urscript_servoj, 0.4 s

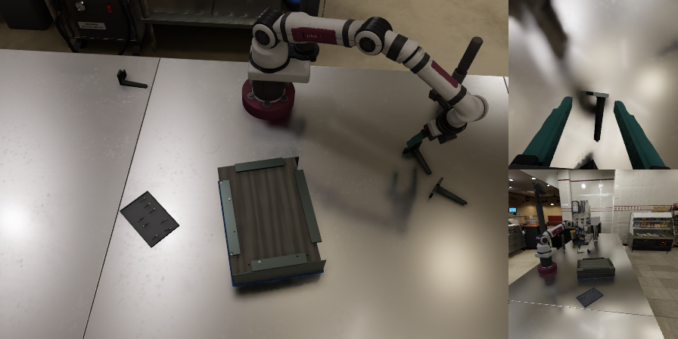R joints -61 63 50 -19 99 4, 190 447 84, -31 -14 -94, -40 92 -1, 58. Camera 981 36 1108, -54 -5 -84, -8 100 0
servoj([-1.0663, 1.1062, 0.8805, -0.3259, 1.7362, 0.0704])
rq_move(69)

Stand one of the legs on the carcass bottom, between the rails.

servoj([-1.0523, 1.1828, 0.7944, -0.3196, 1.7601, 0.0691])
